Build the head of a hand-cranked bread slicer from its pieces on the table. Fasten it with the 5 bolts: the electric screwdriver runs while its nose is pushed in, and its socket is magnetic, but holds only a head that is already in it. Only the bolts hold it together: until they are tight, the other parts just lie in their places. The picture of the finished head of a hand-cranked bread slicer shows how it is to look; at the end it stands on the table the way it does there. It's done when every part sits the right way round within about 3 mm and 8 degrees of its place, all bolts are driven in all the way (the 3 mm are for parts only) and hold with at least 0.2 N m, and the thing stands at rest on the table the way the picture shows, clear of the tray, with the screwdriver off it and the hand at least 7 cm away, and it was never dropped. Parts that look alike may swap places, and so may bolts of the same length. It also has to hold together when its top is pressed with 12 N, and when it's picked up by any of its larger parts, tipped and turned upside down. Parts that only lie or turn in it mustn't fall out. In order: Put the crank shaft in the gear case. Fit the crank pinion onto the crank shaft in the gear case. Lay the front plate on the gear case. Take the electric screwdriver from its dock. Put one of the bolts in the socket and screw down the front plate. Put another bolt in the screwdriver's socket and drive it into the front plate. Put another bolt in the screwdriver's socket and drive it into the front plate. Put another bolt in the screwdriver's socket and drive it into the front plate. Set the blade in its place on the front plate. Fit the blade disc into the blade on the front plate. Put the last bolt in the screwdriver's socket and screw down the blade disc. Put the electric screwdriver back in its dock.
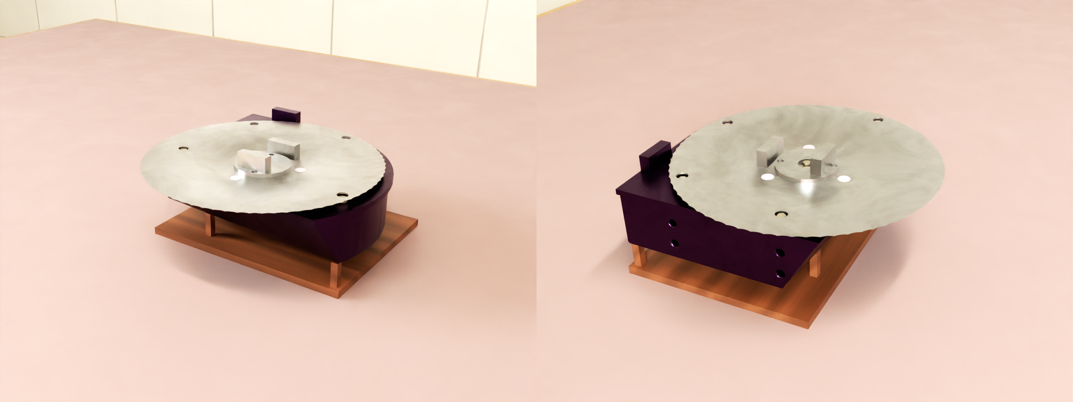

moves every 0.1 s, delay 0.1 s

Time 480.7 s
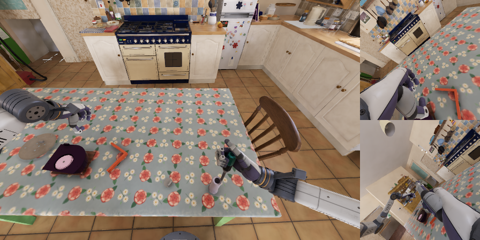C547 R528602299404492474475483595000t566595579i522551581m505549579r488546576l471549575e637581241 L402609345500600500500500400021t516478607i517428608m506457574r490460566l479461559e364578249

R500499500m500499496r500499497
Ri500498496r500499497l500499499
Rm500499496r500499497l500499498
Rr500499497
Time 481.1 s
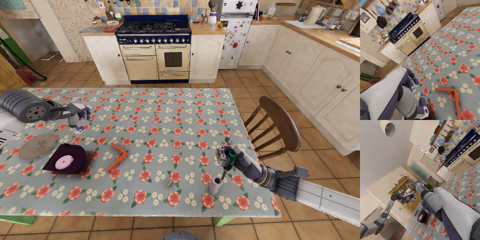C547 R528600299404492474475483595000t566595579i522550580m505548578r488545575l471548575e637580241 L402609345500600499500499400021t516478607i517428608m506457574r490460566l479461559e364578249

Rm500499496r500499497
Ri500499496r500499496
Rm500499496l500499498
Ri500499496m500500495
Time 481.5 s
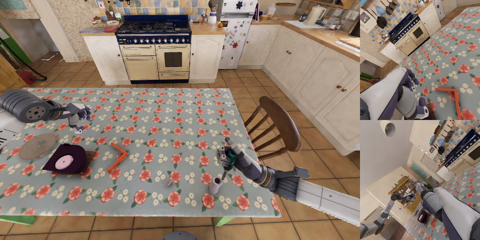C547 R528600299404492474475483595000t566595579i522549580m505547577r488543574l471547573e637580241 L402609345500600500500500400021t516478607i517428608m506457574r490460566l479461559e364578249

Ri500499496m500500495
Rm500500495r500500496
Ri500499496l500499498
Rm500500495
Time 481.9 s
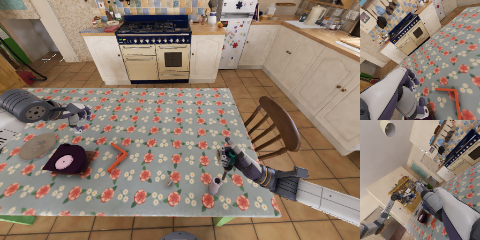C547 R528600299404492474475483595000t566595579i522548579m505546577r488542574l471546573e637580241 L402609345500600500500500400021t516478607i517428608m506457574r490460566l479461559e364578249

Ri500499496r500500496
Rm500500495
Ri500499496r500500496
Rm500500495
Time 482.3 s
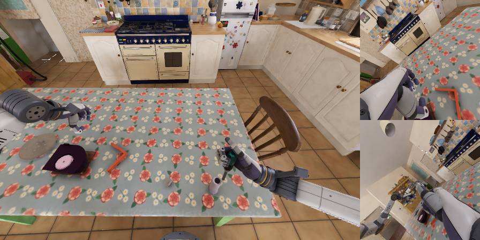C547 R528600299404492474475483595000t566595579i522547579m505545576r488542573l471545572e637580241 L402609345500600500500500400021t516478607i517428608m506457574r490460566l479461559e364578249

Rr500500496l500499498
Ri500499496m500500495
Rr500500496
Rm500500495r500500496
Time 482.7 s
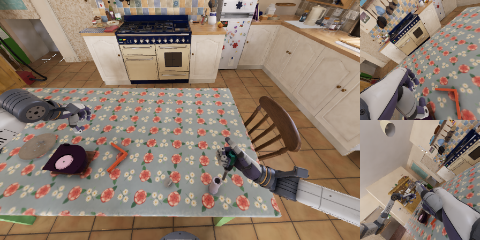C547 R528600299404492474475483595000t566595579i522547578m505545576r488541573l471545572e637580241 L402609345500600500500500400021t516478607i517428608m506457574r490460566l479461559e364578249

Ri500499496
Rr500500496
Rm500500495
hold
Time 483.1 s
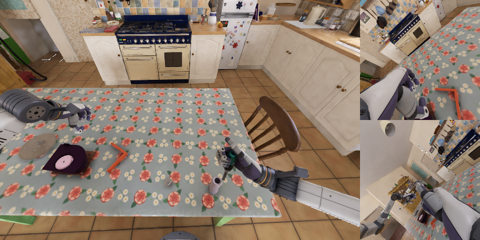C547 R528600299404492474475483595000t566595579i522546578m505544576r488541572l471544571e637580241 L402609345500600500500500400021t516478607i517428608m506457574r490460566l479461559e364578249

Rr500500496
hold
hold
Ri500499496
hold
